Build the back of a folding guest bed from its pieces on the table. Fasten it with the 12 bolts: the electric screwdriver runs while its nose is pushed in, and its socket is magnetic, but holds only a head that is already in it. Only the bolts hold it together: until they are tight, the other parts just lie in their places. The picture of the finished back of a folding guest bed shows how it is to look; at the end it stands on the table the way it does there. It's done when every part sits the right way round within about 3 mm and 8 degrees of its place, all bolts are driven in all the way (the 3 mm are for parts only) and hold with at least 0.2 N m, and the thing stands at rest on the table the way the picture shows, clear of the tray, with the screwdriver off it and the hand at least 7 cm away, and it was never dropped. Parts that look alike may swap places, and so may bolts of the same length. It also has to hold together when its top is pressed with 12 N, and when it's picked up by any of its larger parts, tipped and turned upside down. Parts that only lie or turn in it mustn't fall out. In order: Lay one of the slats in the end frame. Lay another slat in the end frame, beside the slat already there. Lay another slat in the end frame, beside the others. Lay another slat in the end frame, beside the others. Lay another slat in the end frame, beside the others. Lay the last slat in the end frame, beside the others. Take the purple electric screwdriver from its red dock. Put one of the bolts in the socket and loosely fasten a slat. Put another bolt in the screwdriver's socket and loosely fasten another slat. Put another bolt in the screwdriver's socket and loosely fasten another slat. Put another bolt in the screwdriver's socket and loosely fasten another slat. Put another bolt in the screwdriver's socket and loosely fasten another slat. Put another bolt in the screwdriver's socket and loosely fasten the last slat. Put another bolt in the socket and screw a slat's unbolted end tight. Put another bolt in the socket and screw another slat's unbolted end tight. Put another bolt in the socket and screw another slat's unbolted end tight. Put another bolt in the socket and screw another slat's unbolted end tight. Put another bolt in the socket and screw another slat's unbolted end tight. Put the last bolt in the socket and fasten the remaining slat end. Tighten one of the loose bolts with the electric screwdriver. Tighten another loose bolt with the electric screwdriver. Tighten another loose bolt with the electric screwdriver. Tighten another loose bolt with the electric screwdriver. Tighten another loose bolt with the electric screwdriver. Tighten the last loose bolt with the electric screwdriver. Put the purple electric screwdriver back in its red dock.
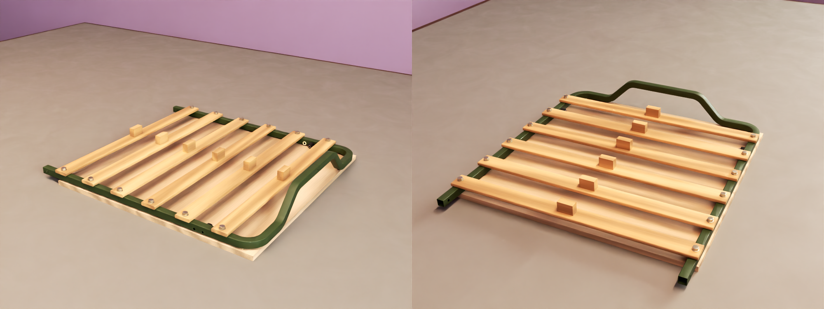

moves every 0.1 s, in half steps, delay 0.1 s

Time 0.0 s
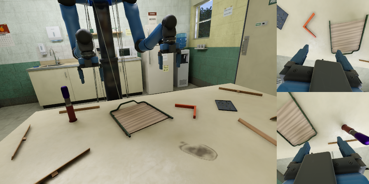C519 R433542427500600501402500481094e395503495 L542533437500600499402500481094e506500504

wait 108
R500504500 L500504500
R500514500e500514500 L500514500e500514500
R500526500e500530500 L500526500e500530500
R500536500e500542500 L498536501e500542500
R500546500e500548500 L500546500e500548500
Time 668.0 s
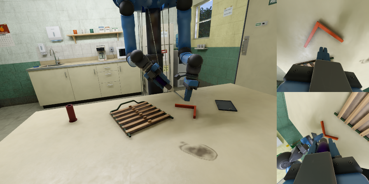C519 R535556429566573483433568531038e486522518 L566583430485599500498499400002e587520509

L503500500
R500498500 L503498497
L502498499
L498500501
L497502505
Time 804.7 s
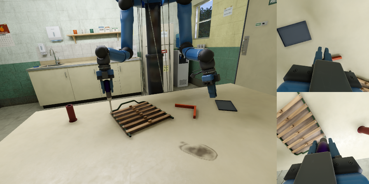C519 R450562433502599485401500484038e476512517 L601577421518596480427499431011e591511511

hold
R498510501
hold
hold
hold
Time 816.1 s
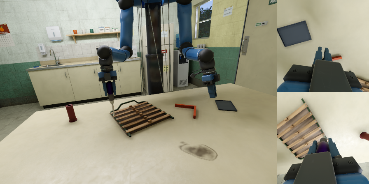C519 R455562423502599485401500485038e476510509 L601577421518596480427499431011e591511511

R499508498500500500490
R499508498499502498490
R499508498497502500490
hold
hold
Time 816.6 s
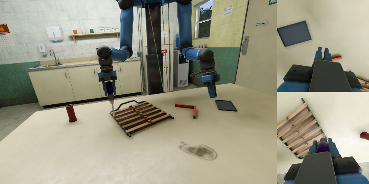C519 R455562424502599486401500485038e476510509 L601577421518596480427499431011e591511511

hold
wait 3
R499504498
R499500498
R499498498
R499498498
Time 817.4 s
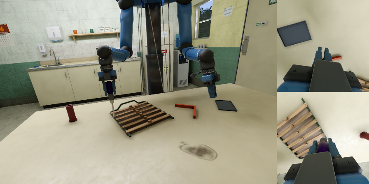C519 R455562424502599485401500485038e476510509 L601577421518596480427499431011e591511511

R499498498
hold
hold
hold
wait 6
R504498499498500504500
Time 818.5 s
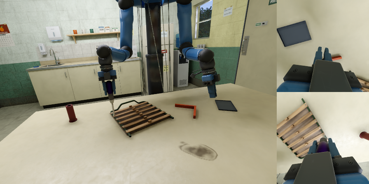C519 R455561424503599486401500485038e476510509 L600577421518596480427499431011e591511511

R510498500498500510500
R516500500496500514500
R520500502496500517500
R525500502495500522500
R529502504495500525500
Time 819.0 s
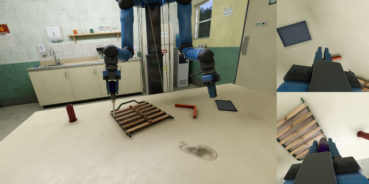C519 R459561424491598484402489485038e478510511 L601577421518596480427499431011e591511511

R532504505496498527500
R532506505497498528500
R529508504497500528500
R528508503496500527500
R520504502498500520500
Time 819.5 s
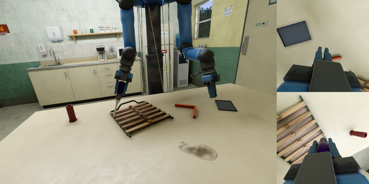C519 R468564425466592481408463485038e484512517 L601577421518596480427499431011e591511511

R508500501
R503496500
R503492500
R506488501
R507486499
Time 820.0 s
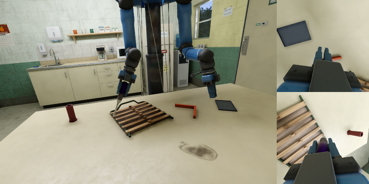C519 R470563425460590480411457486038e485512517 L600577421518596480427500431011e591511511

R500484490500500497500
R485484479501500494500
R473482470501500489500
R466482465502500477500
R469482466503500469500
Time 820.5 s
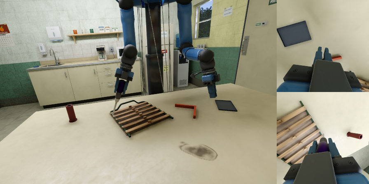C519 R467559420467592481408464485038e484511513 L601577421518596480427499431011e591511511

R476486471503500466500
R484486477502500467500
R488486482503500472500
R493488488502500477500
R494490492502500483500
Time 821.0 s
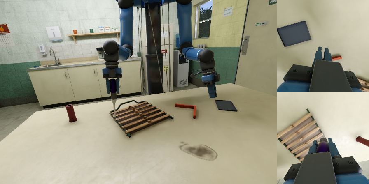C519 R461556412496599484401494485038e478507501 L600577421518596480427499431011e591511511

R497494497501500492500
hold
hold
hold
hold
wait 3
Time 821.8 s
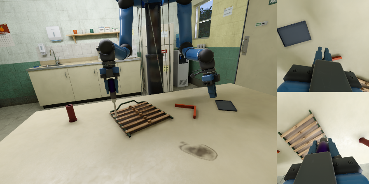C519 R461556412502599485401499485038e476506499 L600577421518596480427499431011e591511511

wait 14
R498502504
R498508510
R499512511
R501510507
R500508503
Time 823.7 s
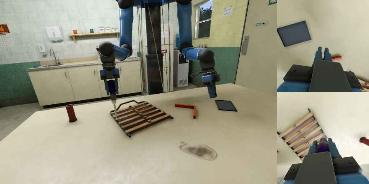C519 R461558413502599485401499485038e476507501 L600577421518596480427499431011e591511511

R500506500
R500506500
R501504502
R500502503
R500504503
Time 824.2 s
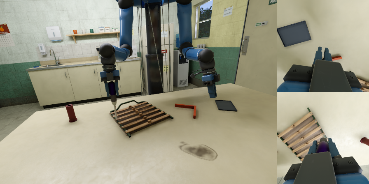C519 R461560413502599485401499485038e476507501 L600577421518596480427499431011e591511511

R498506501
R500508500
R500508500
R500510500
hold
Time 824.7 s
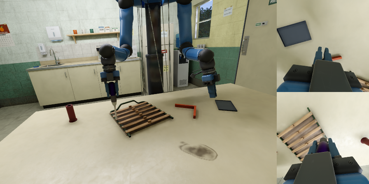C519 R461561414502599485401499485038e476507501 L601577421518596480427499431011e591511511

hold
R498508501
R500510500
R500510500
R500510500
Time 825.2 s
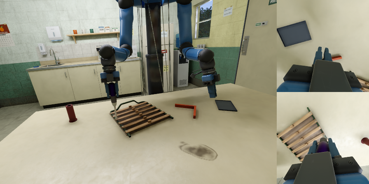C519 R461562413502599485401499485038e476507501 L601577421518596480427499431011e591511511

hold
R500512500
hold
hold
hold
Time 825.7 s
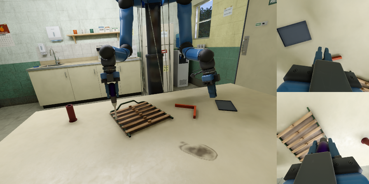C519 R461562413502599485401499485038e476507501 L601577421518596480427499431011e591511511

hold
hold
R498510501499500498500
hold
hold
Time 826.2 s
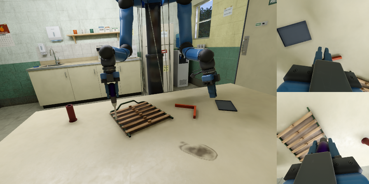C519 R460562414502599485401500485038e476507501 L601577421518596480427499431011e591511511

hold
R502508499500500500500
hold
hold
hold
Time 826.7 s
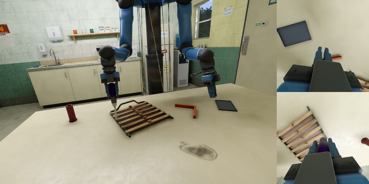C519 R460562414502599486401499484037e476506500 L600577421518596480427499431011e591511511

hold
hold
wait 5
R502504499
R502500499
R502498499
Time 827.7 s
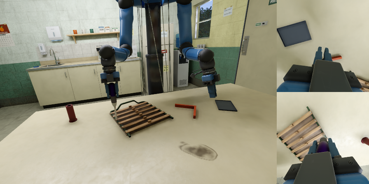C519 R460562414502599486401499485037e476507500 L600577421518596480427499431011e591511511

R502498499
hold
hold
hold
hold
hold
